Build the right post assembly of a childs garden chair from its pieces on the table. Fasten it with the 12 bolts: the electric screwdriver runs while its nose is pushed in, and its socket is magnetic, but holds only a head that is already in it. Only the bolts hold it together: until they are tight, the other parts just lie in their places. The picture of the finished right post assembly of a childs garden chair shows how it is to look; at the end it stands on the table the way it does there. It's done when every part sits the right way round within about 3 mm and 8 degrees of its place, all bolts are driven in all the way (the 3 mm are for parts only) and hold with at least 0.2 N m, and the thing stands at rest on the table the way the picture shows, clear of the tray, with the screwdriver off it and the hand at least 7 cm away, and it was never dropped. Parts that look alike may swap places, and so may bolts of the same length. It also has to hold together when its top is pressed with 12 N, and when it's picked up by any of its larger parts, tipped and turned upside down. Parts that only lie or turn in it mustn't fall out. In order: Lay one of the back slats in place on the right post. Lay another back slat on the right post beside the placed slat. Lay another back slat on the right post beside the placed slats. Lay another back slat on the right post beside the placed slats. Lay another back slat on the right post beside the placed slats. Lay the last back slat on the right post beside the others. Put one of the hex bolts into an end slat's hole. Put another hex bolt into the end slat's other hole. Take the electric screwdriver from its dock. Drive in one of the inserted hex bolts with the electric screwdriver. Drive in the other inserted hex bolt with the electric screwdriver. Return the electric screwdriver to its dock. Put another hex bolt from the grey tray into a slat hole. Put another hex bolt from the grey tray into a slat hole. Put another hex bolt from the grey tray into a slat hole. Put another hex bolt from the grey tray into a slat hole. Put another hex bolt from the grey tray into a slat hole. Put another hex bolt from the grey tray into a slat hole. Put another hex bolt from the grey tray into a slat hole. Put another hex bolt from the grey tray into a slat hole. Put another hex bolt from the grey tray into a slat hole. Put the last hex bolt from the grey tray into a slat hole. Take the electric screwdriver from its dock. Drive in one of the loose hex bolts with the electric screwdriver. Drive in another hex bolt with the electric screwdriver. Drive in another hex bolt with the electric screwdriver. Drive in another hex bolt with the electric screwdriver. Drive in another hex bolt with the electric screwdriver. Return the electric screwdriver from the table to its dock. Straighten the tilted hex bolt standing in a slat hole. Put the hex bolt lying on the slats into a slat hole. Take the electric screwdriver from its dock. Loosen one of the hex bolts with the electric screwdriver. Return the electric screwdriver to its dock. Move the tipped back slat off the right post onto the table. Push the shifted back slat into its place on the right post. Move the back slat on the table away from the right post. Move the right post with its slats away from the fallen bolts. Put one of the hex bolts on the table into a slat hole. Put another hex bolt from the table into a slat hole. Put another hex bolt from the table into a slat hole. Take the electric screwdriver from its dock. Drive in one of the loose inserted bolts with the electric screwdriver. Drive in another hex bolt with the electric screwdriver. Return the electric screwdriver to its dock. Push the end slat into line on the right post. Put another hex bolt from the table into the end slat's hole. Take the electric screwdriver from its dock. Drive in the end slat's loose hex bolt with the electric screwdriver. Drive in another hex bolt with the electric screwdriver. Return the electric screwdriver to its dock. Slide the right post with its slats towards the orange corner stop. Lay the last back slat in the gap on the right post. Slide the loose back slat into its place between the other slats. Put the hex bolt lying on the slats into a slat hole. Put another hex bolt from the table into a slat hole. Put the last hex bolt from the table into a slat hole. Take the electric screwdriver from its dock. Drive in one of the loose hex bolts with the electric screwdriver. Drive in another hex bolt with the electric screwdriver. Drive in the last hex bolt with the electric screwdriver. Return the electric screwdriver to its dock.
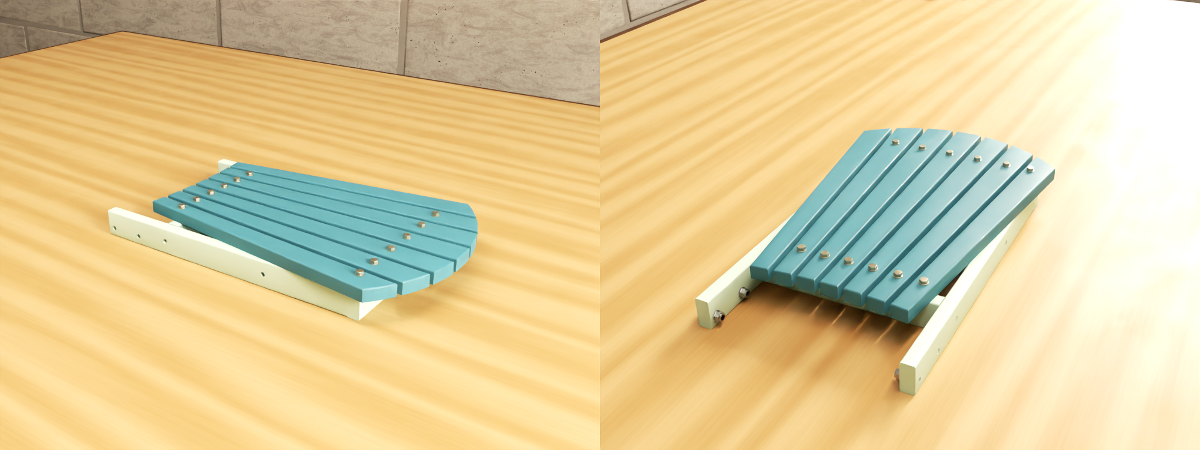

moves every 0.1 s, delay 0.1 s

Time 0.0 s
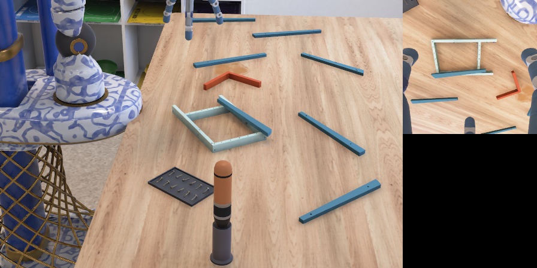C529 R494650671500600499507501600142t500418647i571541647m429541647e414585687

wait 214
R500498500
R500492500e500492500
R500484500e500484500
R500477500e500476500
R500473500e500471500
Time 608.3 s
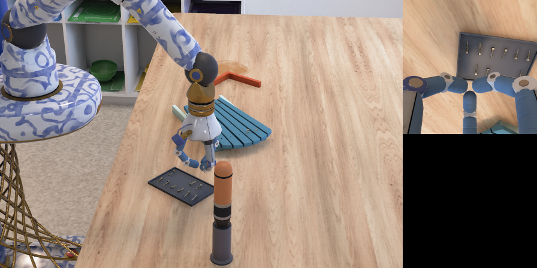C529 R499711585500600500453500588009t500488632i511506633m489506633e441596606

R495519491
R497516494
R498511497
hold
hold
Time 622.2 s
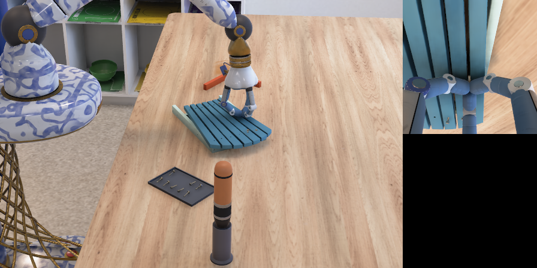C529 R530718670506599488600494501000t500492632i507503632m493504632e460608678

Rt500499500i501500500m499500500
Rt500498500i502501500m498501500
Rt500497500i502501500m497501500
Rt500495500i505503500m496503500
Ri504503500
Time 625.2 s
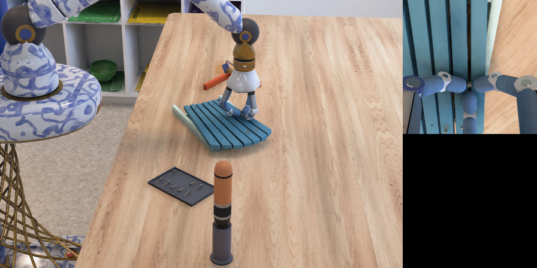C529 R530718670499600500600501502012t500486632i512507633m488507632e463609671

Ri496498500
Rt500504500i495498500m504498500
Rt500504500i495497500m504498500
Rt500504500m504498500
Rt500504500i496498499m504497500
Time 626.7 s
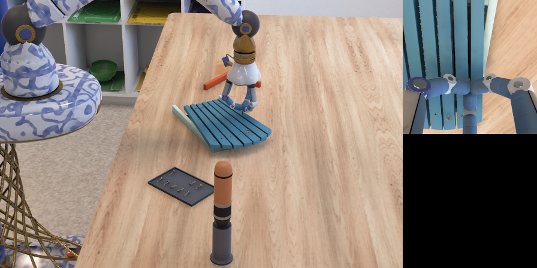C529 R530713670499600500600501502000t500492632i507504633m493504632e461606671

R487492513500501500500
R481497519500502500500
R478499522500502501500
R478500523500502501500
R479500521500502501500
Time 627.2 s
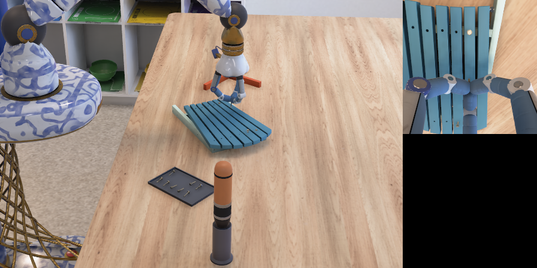C529 R520710679499600500600501499000t500492632i507504633m493504632e455598676

R481500518500502500500
R484501515500502500500
R487501513
R490504509
R494506504
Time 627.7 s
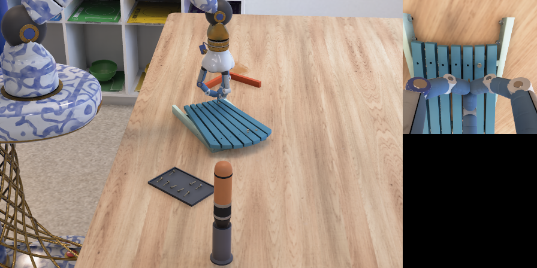C529 R511711686499600500600501497000t500492632i507504633m493504632e450595680

R498505502
hold
hold
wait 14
R499500502
R498501504
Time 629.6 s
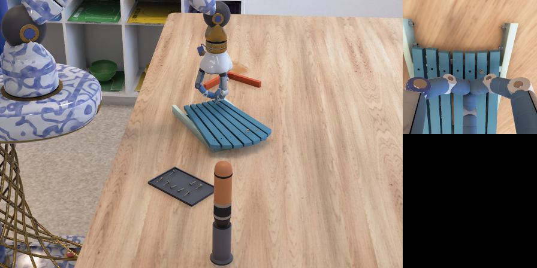C529 R511712687499600500600501497000t500492632i507504633m493504632e450595680

R498501505
R498501505
R499501504
R500502502
Rm507495494
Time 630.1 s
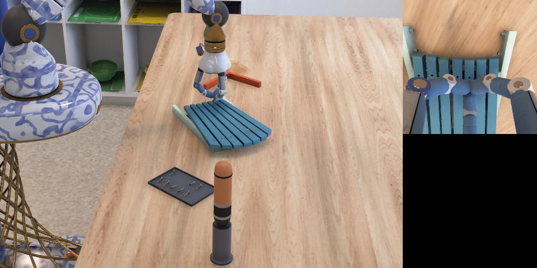C529 R510713689499600500600501497000t500492632i507504633m493504632e450596682

R500501500
R500501500e500501503
R500502500
hold
R500501500
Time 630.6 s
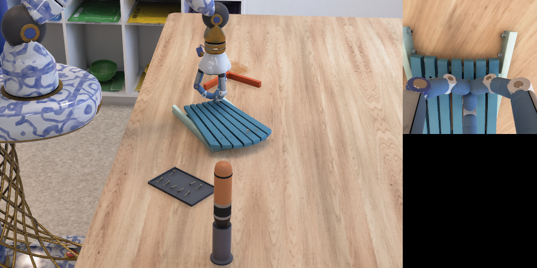C529 R510714689499600500600501497000t500492632i507504633m493504632e450596682

hold
R500501500
R500502499
R499502500
R499502500
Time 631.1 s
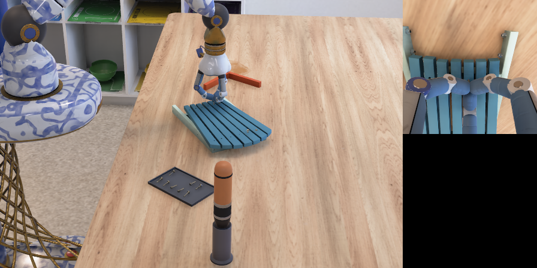C529 R510715689499600500600501497000t500492632i507504633m493504632e451597682

R500502500
R500503500m507495495
R500503500
R500503500
hold
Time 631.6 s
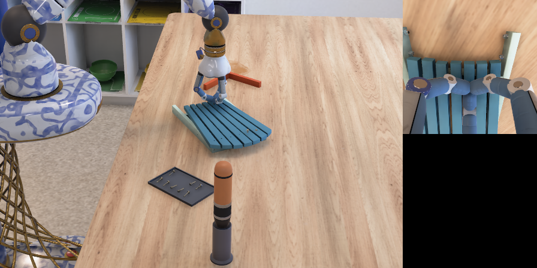C529 R510716689499600500600501497000t500492632i506504633m493504632e451598683

R500502500
hold
R500500500
hold
hold
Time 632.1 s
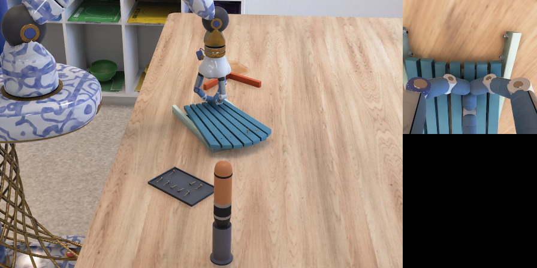C529 R510717689499600500600501497000t500492632i506504633m493504632e451598683

hold
Rm508496494
hold
hold
hold
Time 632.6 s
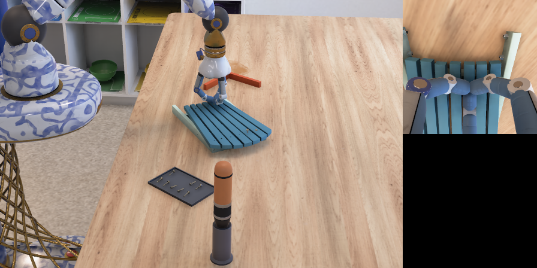C529 R510717689499600500600501497000t500492632i506504633m493504632e451598683

Rt500504498i495497497m505497497
Rt500501499i499499499m501499499
Rt500499500i501500500m499500500
Rt500498500i502501500m498501500
Rt500497500
Rt500496500i504502500m497502500
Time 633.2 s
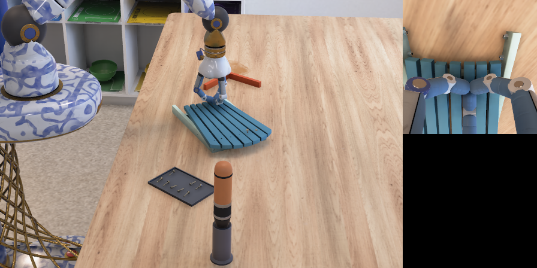C529 R510717689499600500600501497002t500491632i507504633m492504632e451598683

hold
hold
R500499500m499501500
R500497500
R500494500
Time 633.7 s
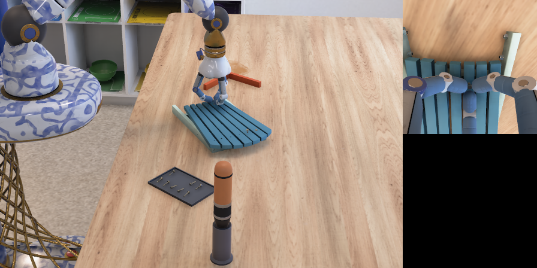C529 R510716689499600500600501497009t500488632i511506633m489506632e451598683

R499491500
R499490500
R500493500
hold
hold
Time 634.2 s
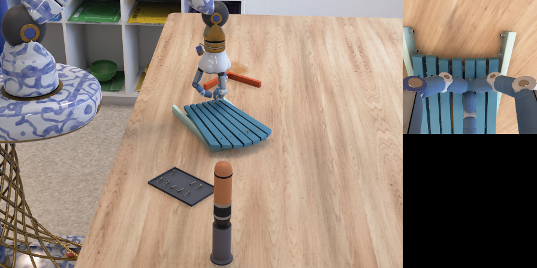C529 R510713689499600500600501497009t500488632i511506633m489506632e450596682

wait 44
R500499499
R499493495
R497487488
R495486477500494500500
R493490467500485500500
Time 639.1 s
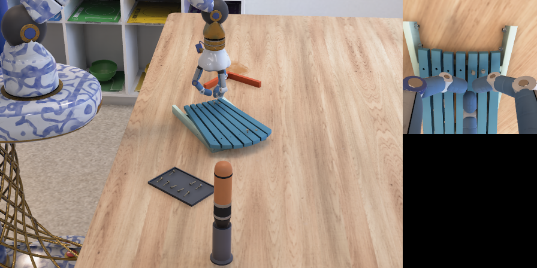C529 R509709686499600500600501498009t500488632i511506633m489506632e449594681

R492494458500476500500
R490498453500469501500
R489499449500466501500
R489499448500465500500
R488499448500465500500
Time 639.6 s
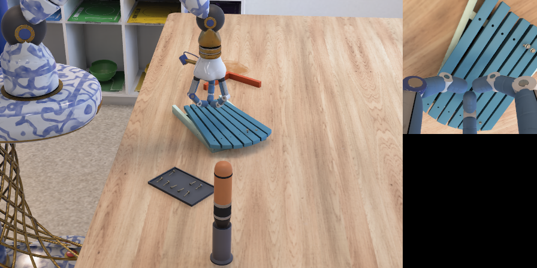C529 R506707663499600500589501545009t500488632i511506633m489506632e449587665

R488500449500465500500
R488500449500465501500
R489499448500465500500
R488499448500465500500
R488500448499465500500
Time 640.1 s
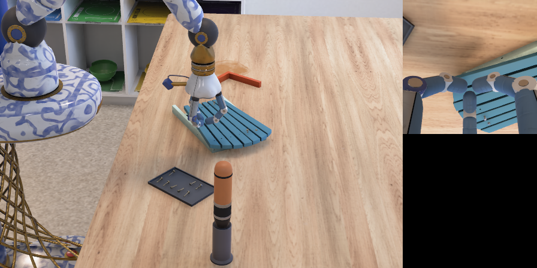C529 R501707633500600500539500592009t500488632i511506633m489506632e446584640

R489500449499464500500
R490500449500465500500e491504467
R489500449500466500500
R489500450499466500500
R489502453499468500500
